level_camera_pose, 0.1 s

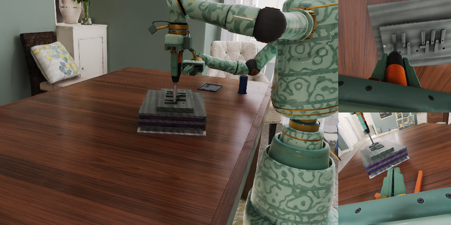R 89 278 1474, -44 15 -89, -89 5 45, 2. L 32 193 1028, 0 100 -1, 36 0 93, 30. Base. Camera 391, 1 31 95, 100 -4 0
R522569619456515411411505545002 L508548507500600499536500593030 B500500500

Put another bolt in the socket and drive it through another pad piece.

R521569617456512411410502544000 L508549507500600500536500593000
